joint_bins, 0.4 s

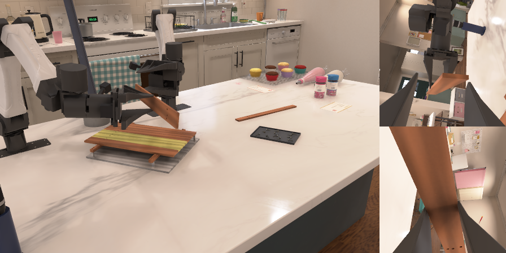R joints 14 18 115 -34 43 81, 482 -32 963, 47 88 -10, 0 11 99, 34. L joints 26 -17 154 -47 59 92, 320 35 978, 55 -84 -1, -4 -2 -100, 57. Camera 1176 -420 1209, -75 55 -37, 60 80 -3

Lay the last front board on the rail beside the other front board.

132 123 145 94 110 157 106 129 128 128 126 130 128 195
